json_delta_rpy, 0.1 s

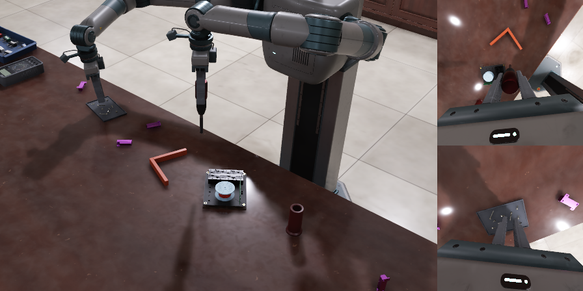R 520 -565 42, -11 9 -99, -63 -77 0, 18. L 554 -45 276, 0 1 -100, -79 -62 0, 37. Base. Camera 1709 943 1217, -63 -50 -60, -63 77 2

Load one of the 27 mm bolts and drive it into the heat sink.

{"right": {"position": {"x": 0.4, "y": -0.6, "z": -2.2}}, "left": {"grip": 0.21}}
